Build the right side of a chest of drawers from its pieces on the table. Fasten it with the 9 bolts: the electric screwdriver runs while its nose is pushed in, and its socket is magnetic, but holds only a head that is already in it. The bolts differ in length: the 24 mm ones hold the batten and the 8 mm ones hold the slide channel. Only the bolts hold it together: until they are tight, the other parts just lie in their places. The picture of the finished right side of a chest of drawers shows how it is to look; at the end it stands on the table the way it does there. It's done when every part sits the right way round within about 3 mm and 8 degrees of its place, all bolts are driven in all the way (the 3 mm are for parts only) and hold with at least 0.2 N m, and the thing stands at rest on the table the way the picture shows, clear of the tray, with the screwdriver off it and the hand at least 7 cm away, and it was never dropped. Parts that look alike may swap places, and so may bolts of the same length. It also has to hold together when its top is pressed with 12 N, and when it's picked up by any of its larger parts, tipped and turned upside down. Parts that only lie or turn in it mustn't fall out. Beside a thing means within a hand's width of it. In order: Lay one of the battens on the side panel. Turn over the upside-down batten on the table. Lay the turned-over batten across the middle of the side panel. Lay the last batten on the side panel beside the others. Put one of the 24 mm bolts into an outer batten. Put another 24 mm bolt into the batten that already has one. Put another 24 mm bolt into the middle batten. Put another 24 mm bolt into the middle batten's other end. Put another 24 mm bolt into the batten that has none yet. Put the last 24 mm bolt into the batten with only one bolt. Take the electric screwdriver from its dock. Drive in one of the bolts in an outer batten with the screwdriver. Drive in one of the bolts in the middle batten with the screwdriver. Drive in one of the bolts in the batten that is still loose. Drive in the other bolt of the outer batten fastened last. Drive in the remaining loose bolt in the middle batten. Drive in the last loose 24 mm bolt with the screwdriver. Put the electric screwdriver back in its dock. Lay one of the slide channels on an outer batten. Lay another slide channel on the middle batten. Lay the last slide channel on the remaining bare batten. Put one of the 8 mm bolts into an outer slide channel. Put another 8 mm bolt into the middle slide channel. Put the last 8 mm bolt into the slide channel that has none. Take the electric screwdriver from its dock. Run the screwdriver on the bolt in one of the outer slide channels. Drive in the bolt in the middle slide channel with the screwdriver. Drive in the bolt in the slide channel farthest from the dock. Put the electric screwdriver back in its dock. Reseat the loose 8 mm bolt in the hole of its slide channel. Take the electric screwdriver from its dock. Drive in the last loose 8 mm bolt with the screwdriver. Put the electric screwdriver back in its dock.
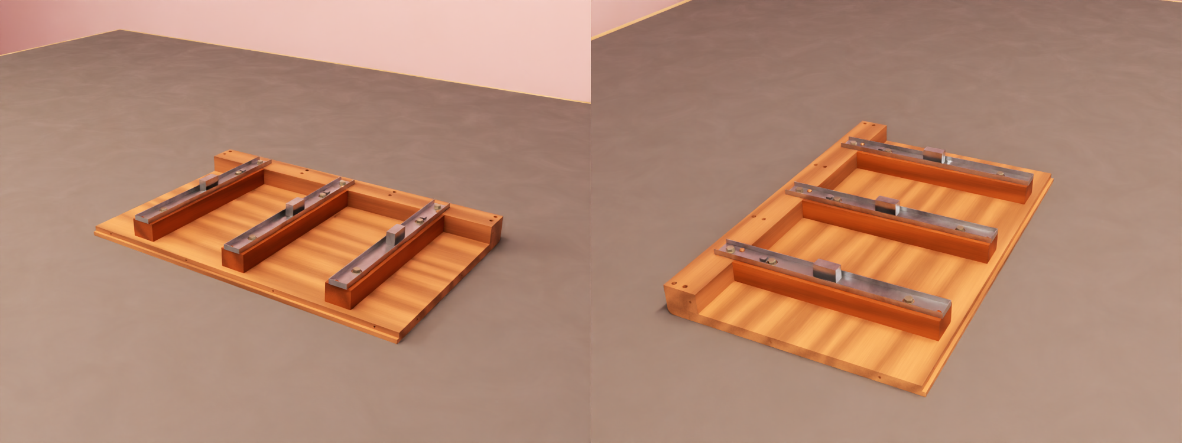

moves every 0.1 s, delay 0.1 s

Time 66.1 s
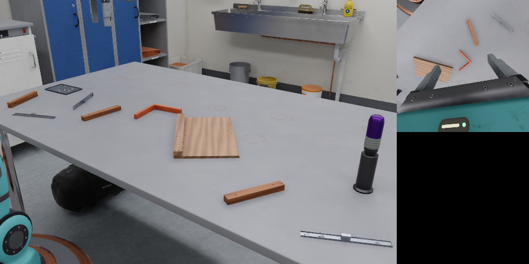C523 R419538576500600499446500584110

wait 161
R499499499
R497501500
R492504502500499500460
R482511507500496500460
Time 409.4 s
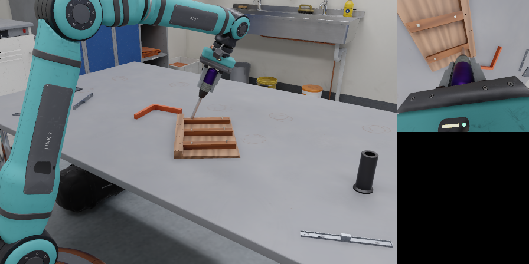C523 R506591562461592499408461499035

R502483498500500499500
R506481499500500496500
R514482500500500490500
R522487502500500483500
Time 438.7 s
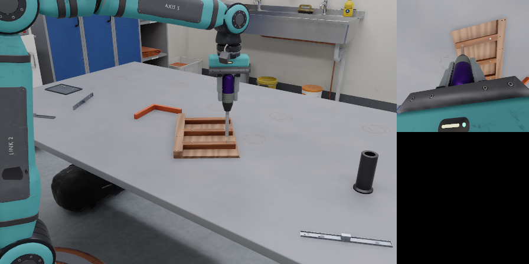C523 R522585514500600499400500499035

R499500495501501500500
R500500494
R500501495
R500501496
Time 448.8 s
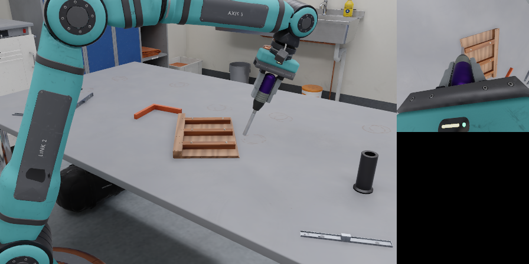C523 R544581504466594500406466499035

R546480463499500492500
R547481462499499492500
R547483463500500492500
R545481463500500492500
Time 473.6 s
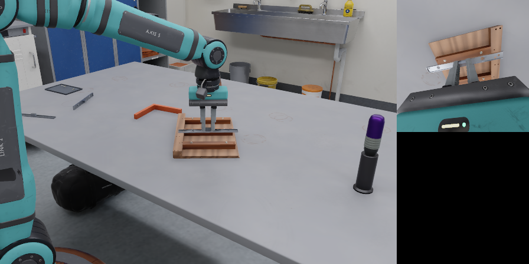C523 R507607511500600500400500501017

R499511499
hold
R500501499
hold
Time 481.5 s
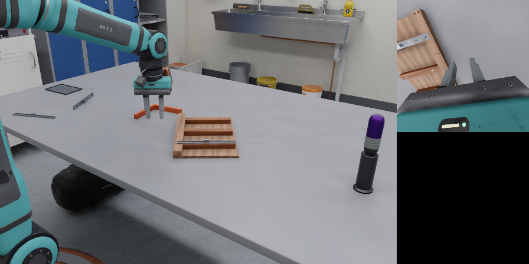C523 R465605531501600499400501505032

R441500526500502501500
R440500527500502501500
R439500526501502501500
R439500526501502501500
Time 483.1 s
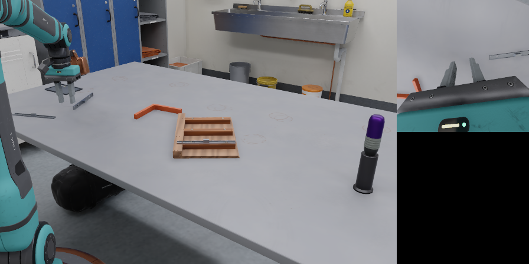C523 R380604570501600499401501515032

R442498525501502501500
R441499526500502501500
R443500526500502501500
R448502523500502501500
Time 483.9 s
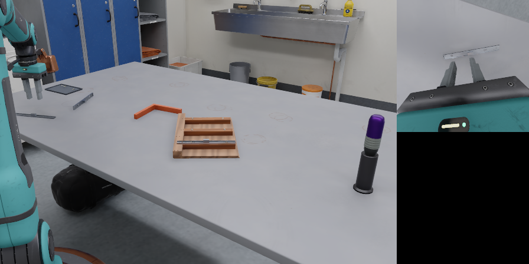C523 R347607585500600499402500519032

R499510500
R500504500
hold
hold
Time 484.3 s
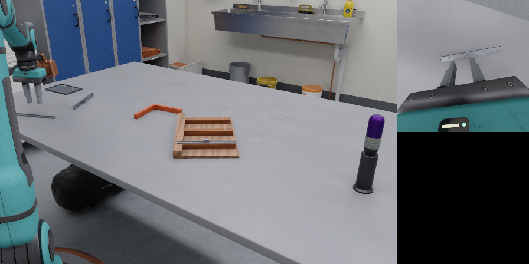C523 R346611585500600499402500519032

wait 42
R499501499500501499500
R497503500
R493509501500502500500
R489514503500503500500
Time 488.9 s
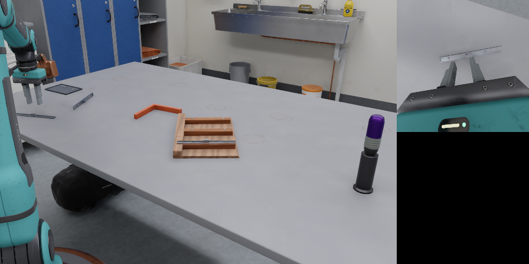C523 R346612586500600499402501520032

R488518504500503500500
R490519503500503500500
R494518502
R498517500
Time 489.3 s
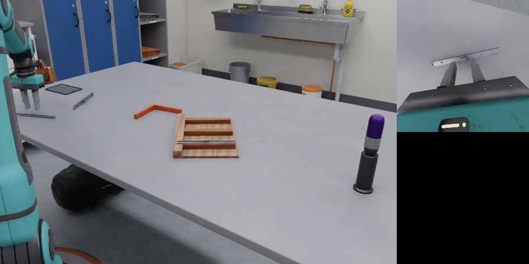C523 R342618587500600499403500523032

R499513499
R500509499
R500504499
R500501499
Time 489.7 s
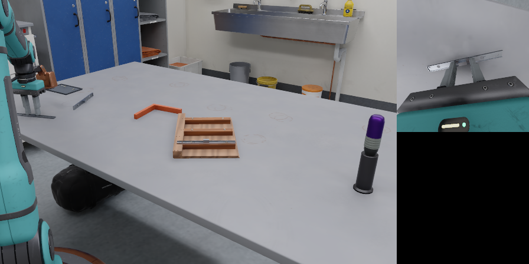C523 R342623587500600499403500524032

hold
R500499499501500500468
hold
hold
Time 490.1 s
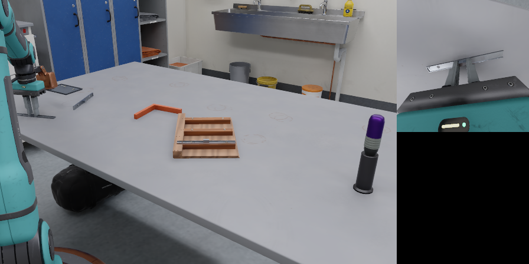C523 R342623587500600500403500524017

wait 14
R499497499
R500494499
R500487498
R503476497
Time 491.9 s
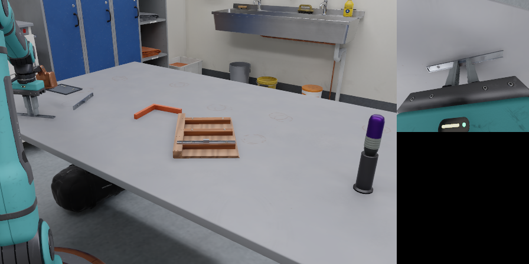C523 R342622587500600500403500524017

R508469496
R521470492500499500500
R535478489
R549488484499498499500
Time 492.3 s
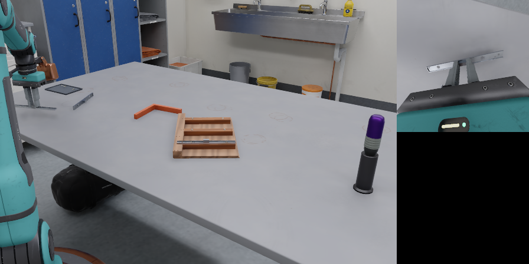C523 R346613586500600500403500523017

R557494482500498499500
R561497482500497499500
R562497482
R562497482500498499500
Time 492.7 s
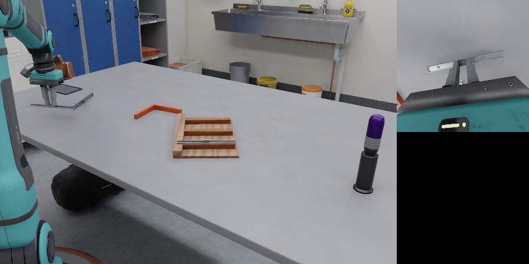C523 R366611580500600500402500520017

R561497482500498499500
R561497481500497499500
R561497481
R561496481500497499500
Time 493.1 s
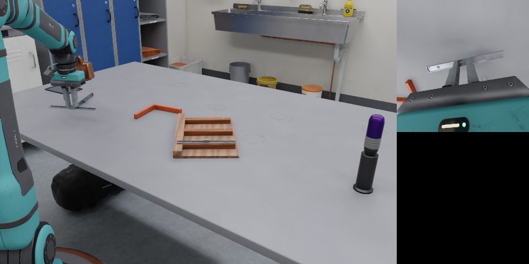C523 R385611575500600500402500518017

R561497482
R560496483500497499500
R560496483
R560496482499497499500
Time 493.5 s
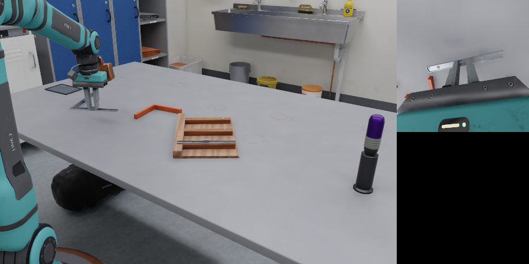C523 R408610568500600500401500515017

R560497481
R560496480500497499500
R561495479500498499500
R561495479500497499500
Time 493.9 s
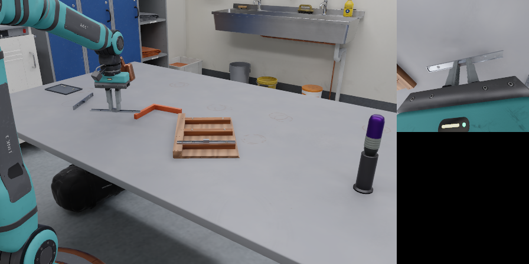C523 R429609561500600499401500512017

R562497480
R562498481500497499500
R562497481
R561496481500497499500
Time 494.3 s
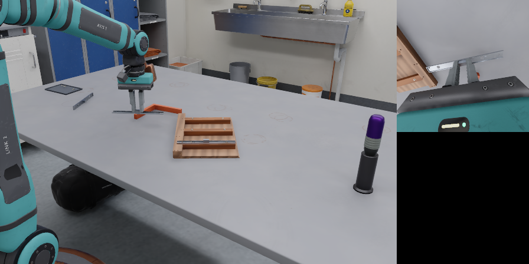C523 R450608555500600499400500509017

R561495481
R561495481499497499500
R562495480
R561496480499497499500
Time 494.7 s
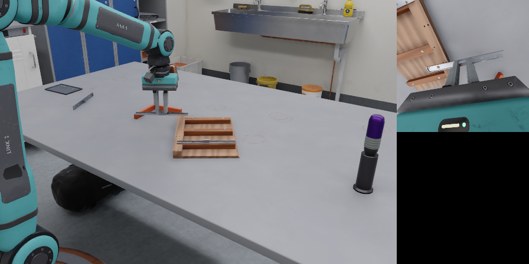C523 R471607548500600499400500506017

R561497481
R560496482500497499500
R557496483
R550499485500498499500
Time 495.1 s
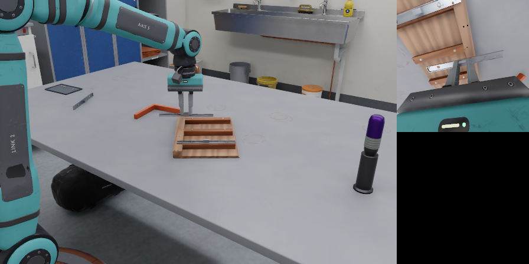C523 R492606541500600499400500503017

R540505489
R525514493
R513518496
R504517498
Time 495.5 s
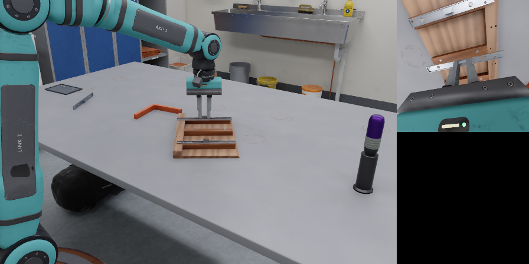C523 R505609538501600499400501502017

R501511499500499500500
R500505499
hold
hold
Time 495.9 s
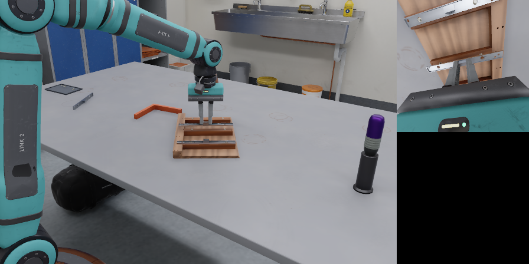C523 R506613538501600498400501501017

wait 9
R499500499
R499504499501500500500
R499507499502500500500
R499507499
R499505499
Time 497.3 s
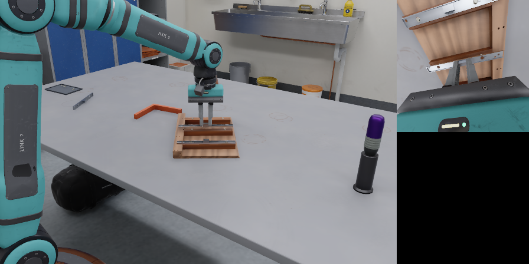C523 R506615537500600499400501501017

R499504499
R499503499
hold
hold
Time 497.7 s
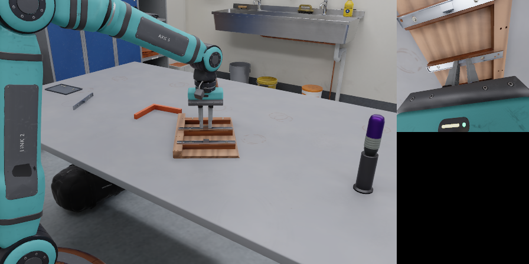C523 R506616537501600500400501501017

hold
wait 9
R500499499500500500514
R500499499500500500513
hold
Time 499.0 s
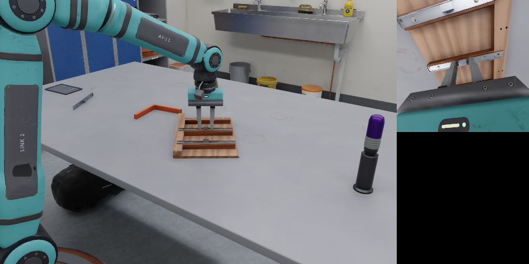C523 R506617537500600500400500501031

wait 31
R499496500
R499491500
R498481501500501500500
R496471502500502500500
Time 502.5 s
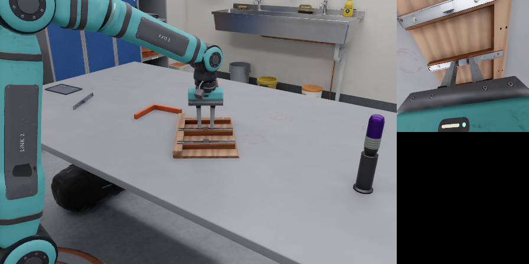C523 R506616537500600500400500501030

R487470509500505500500
R475476517500509500500
R462487526500514500500
R454494531500518500505
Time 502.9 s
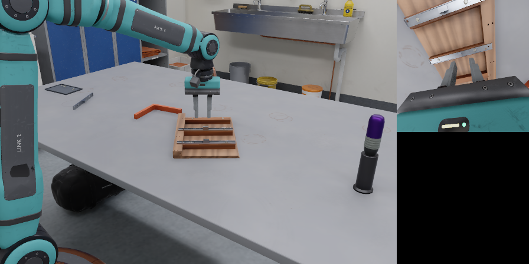C523 R504608539500600500400500505030

R449498535500521500500
R448498536500521500497
R448498537501521500500
R448498536501521501500
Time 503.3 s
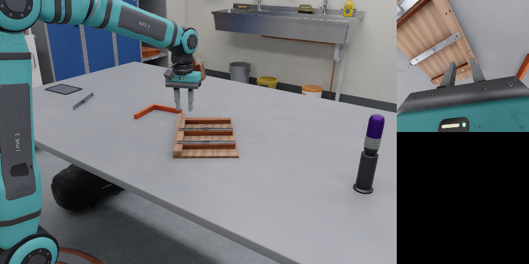C523 R486606552501600499404501530032

R448498535501521501500
R448499534500521501500
R448499535500521501500
R448500536500521501500
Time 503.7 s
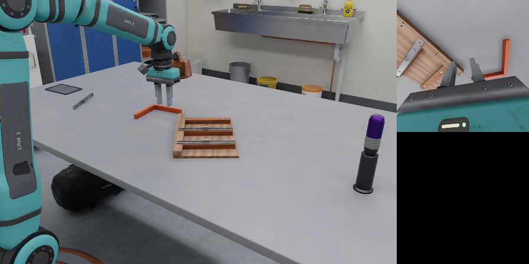C523 R468605565501600500415501553032

R448499536501521500500
R447498536501521500500
R447497537501521500500
R447498537500521501500
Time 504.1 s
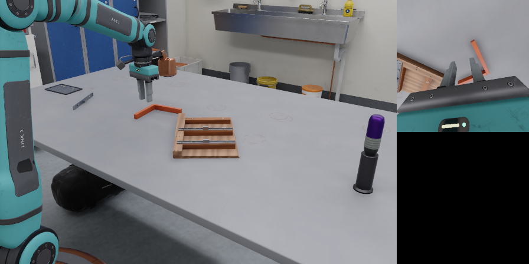C523 R453606576501600499429501570032

R448498537500521501500
R448497536501521501500
R449498535501520501500
R449498535501520501500
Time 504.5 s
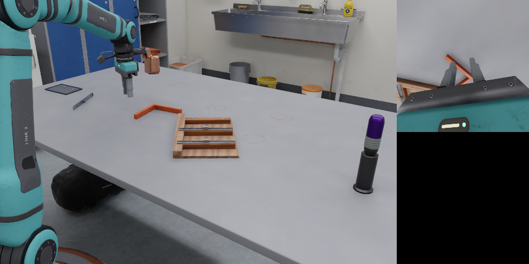C523 R432605591501600499452501588032

R449499535500521501500
R449499536500521501500
R448498535500521500500
R447498535500521500500
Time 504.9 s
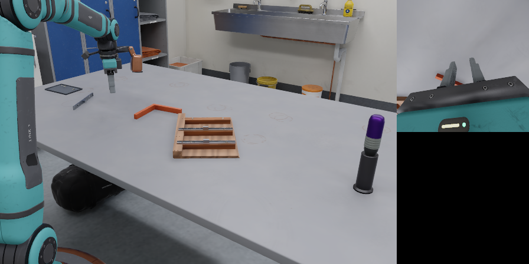C523 R417605602500600500473500596032

R446497535501521500500
R448499535500520501500
R453499532500518501500
R461501528500516501500
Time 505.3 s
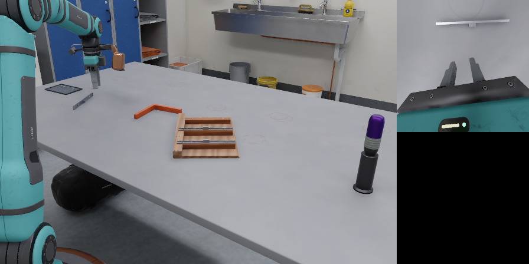C523 R398605615501600500498500600032

R473507519501511501500
R484513510501506501500
R494515503
R498512500500501500500
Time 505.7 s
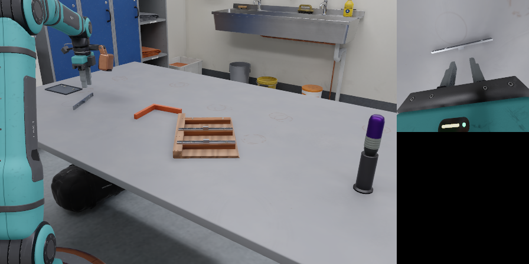C523 R385607624500600500516500599032

hold
R500502498
hold
hold
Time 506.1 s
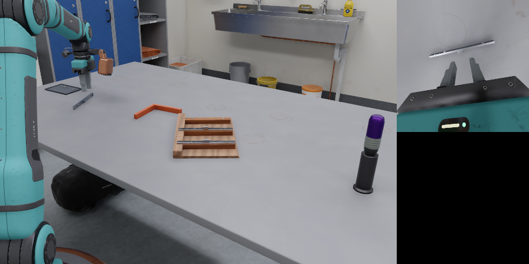C523 R385611625500600500517500598032

hold
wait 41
R499501498
R498506498
R496513498501500500500
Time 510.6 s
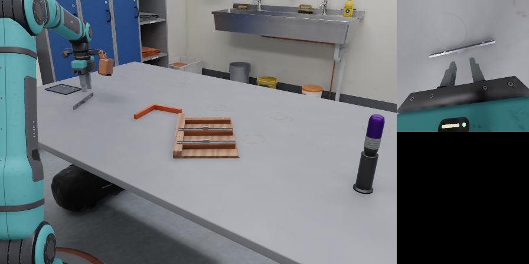C523 R385611624500600500517500599032

R495519498
R496522497
R498521498
R499516498
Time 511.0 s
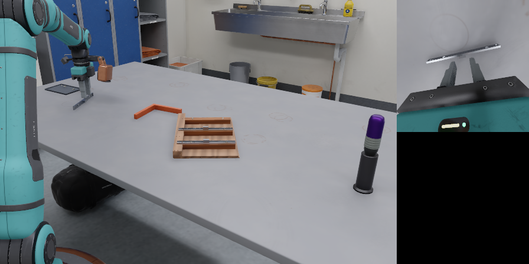C523 R383617624500600501517499599032

R499510499
R498504499
R497501500
R496499500
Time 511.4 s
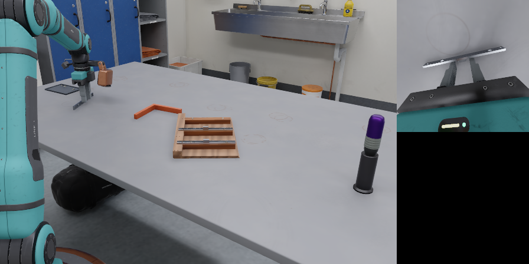C523 R383622624500600501517499599032

R495498500
R495498499
R495498499
R495498499
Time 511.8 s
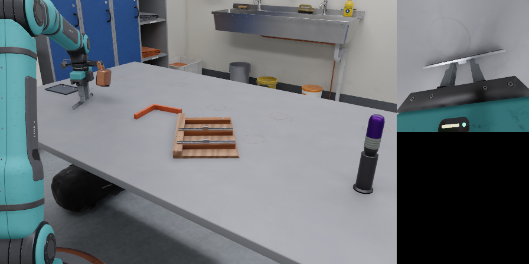C523 R382622624500600501517499599032

R495498500
R495498500
R495499500
R495498499
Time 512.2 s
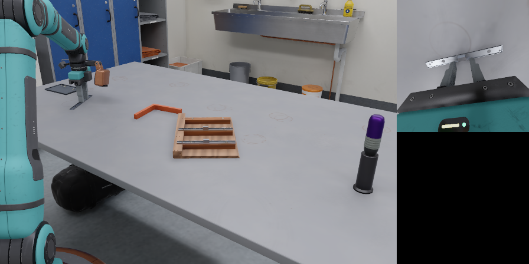C523 R380622625500600501517499599032

R495497499
R497493499
R498489499
R497486500
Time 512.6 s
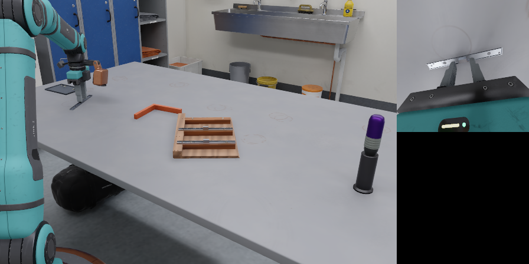C523 R378622625500600501517499599032

R496486500
R496489500
R497492500
hold
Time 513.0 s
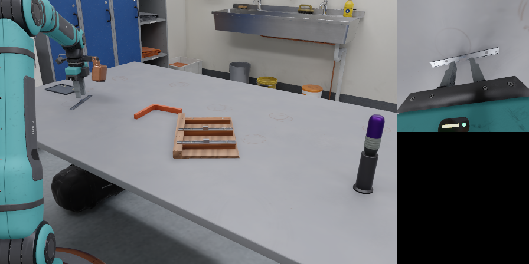C523 R377618625500600501517499599032

hold
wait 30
R499500499
R499503498
R499507498500500501500
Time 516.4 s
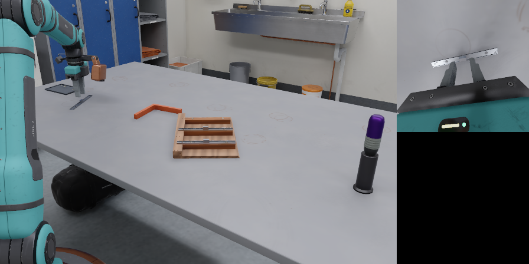C523 R377617625500600501517499599032

R500511498
R501514498
R500513498
R500509498
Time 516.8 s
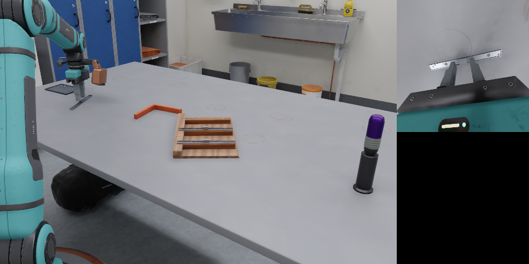C523 R377621625499600500517500599032

hold
R500500499
hold
R500499499500500500468
hold
